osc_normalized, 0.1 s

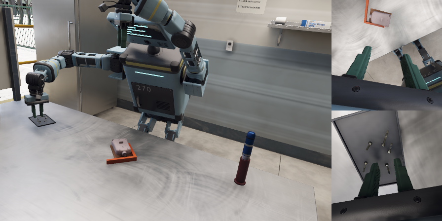R 429 -551 36, -2 -5 -100, 90 -43 0, 26. L 478 -10 492, 0 0 -100, -76 -66 0, 53. Base. Camera 1410 498 603, -90 -28 -35, -33 94 10

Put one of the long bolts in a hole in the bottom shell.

[-0.003, -0.002, -0.009, 0.000, 0.000, 0.000, 0.62, 0.000, 0.000, 0.000, 0.000, 0.000, 0.000, 0.04, 0.000, 0.000, 0.000]
